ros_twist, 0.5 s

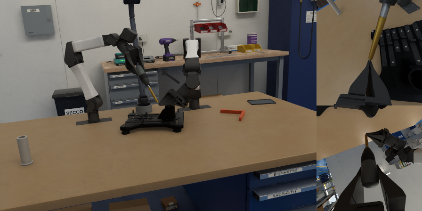R 284 -52 1043, 83 29 -48, -21 95 23, 37. L 387 13 904, -8 -73 -68, -80 45 -39, 1. Camera 1686 -300 1251, -94 22 -26, 24 97 -6

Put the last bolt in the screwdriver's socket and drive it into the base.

right_twist: {linear: {x: 0.002, y: -0.001, z: 0.002}, angular: {x: 0.00, y: -0.01, z: -0.01}}
right_gripper: {position: 0.027}
left_twist: {linear: {x: 0.004, y: -0.002, z: 0.003}, angular: {x: 0.01, y: -0.01, z: 0.00}}
left_gripper: {position: 0.000}
